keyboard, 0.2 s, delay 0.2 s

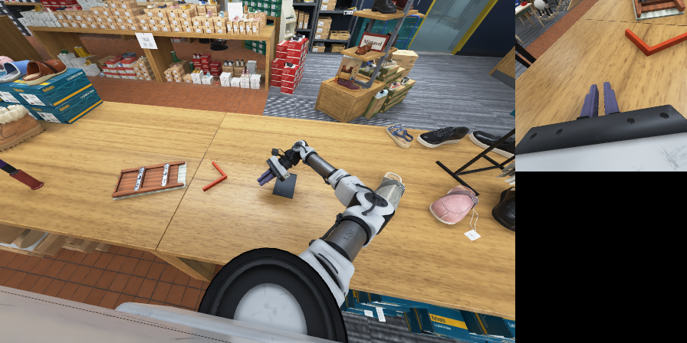R 16 620 463, -77 54 -35, -43 -2 90, 11. Base. Head 9 50. Camera 692, 0 77 64, 100 0 0

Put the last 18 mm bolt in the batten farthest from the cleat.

> d26 r1 s2 l1
